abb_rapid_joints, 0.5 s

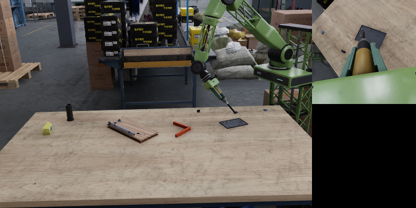R joints -2 48 115 49 53 19, 691 170 147, -36 58 -73, 86 52 -1, 34. Torso joints 700. Base. Camera 1843 1664 845, -39 -84 -37, -90 43 -3
MoveAbsJ [-2.2,47.7,115.5,48.9,52.9,18.7], vmax, fine, tool0;
g_MoveTo 33.8;
Set_torso [699.7];
Set_base [0.0,0.0,0.0];

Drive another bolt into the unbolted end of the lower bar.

MoveAbsJ [-2.2,47.7,115.4,48.8,53.0,18.8], vmax, fine, tool0;
g_MoveTo 23.1;
Set_base [-10.5,5.7,0.0];
